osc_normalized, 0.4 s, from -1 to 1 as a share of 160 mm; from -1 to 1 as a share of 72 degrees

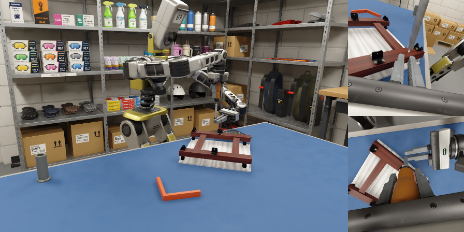R 391 64 249, -1 0 -100, 26 97 0, 35. L 393 76 102, -25 -94 -21, -97 26 0, 9. Base. Camera 1036 -1170 507, -58 77 -26, 80 60 1

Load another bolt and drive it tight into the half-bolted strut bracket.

[0.006, -0.001, 0.025, 0.000, 0.000, 0.000, 1.00, 0.000, 0.000, 0.000, 0.000, 0.000, 0.000, 0.83, 0.000, 0.000, 0.000]
